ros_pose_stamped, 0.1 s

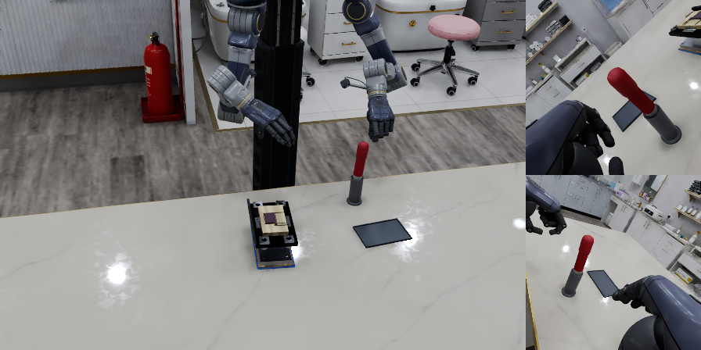R 440 -245 214, 8 31 -95, 80 55 25, 96, tips 15 -12 123, 21 101 126, 4 106 125, -12 106 121, -27 102 104. L 490 71 161, 24 -8 -97, -91 32 -26, 5, tips 18 -33 107, 18 -62 108, 6 -43 74, -10 -40 66, -21 -39 59. Base. Camera 1863 -880 1149, -76 32 -57, 37 93 2
right_pose: {position: {x: 0.4405, y: -0.2448, z: 0.2140}, orientation: {x: -0.448, y: -0.879, z: -0.159, w: 0.034}}
right_gripper: {position: 0.0960}
right_thumb: {thumb_x: 0.0152, thumb_y: -0.0124, thumb_z: 0.1229}
right_index: {index_x: 0.0213, index_y: 0.1012, index_z: 0.1257}
right_middle: {middle_x: 0.0042, middle_y: 0.1064, middle_z: 0.1254}
right_ring: {ring_x: -0.0124, ring_y: 0.1065, ring_z: 0.1215}
right_little: {little_x: -0.0272, little_y: 0.1017, little_z: 0.1036}
left_pose: {position: {x: 0.4899, y: 0.0706, z: 0.1609}, orientation: {x: -0.571, y: 0.810, z: -0.105, w: 0.075}}
left_gripper: {position: 0.0047}
left_thumb: {thumb_x: 0.0181, thumb_y: -0.0328, thumb_z: 0.1066}
left_index: {index_x: 0.0180, index_y: -0.0618, index_z: 0.1083}
left_middle: {middle_x: 0.0065, middle_y: -0.0432, middle_z: 0.0743}
left_ring: {ring_x: -0.0099, ring_y: -0.0401, ring_z: 0.0662}
left_little: {little_x: -0.0213, little_y: -0.0389, little_z: 0.0594}
base: {forward: 0.0000, left: 0.0000, turn_left: 0.000}

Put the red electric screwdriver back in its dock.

right_pose: {position: {x: 0.4281, y: -0.2635, z: 0.2208}, orientation: {x: -0.429, y: -0.898, z: -0.099, w: -0.018}}
right_gripper: {position: 0.0959}
right_thumb: {thumb_x: 0.0154, thumb_y: -0.0118, thumb_z: 0.1233}
right_index: {index_x: 0.0215, index_y: 0.1054, index_z: 0.1239}
right_middle: {middle_x: 0.0042, middle_y: 0.1065, middle_z: 0.1254}
right_ring: {ring_x: -0.0126, ring_y: 0.1065, ring_z: 0.1214}
right_little: {little_x: -0.0281, little_y: 0.1041, little_z: 0.1025}
left_pose: {position: {x: 0.4899, y: 0.0709, z: 0.1610}, orientation: {x: -0.571, y: 0.810, z: -0.105, w: 0.074}}
left_gripper: {position: 0.0048}
left_thumb: {thumb_x: 0.0181, thumb_y: -0.0329, thumb_z: 0.1066}
left_index: {index_x: 0.0180, index_y: -0.0617, index_z: 0.1082}
left_middle: {middle_x: 0.0065, middle_y: -0.0433, middle_z: 0.0745}
left_ring: {ring_x: -0.0103, ring_y: -0.0400, ring_z: 0.0658}
left_little: {little_x: -0.0211, little_y: -0.0389, little_z: 0.0595}
base: {forward: 0.0002, left: -0.0002, turn_left: 0.000}
